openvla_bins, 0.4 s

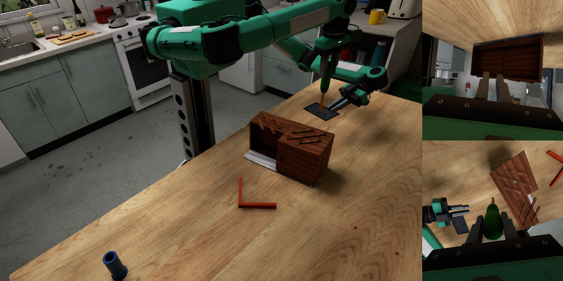R 392 -230 896, 10 78 61, -87 37 -33, 34. L 504 -132 1105, -81 57 14, 23 52 -83, 15. Base. Camera 1544, -10 -78 -61

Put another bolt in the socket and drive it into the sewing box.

103 157 118 128 128 128 1 144 118 166 133 173 98 27 128 128 128
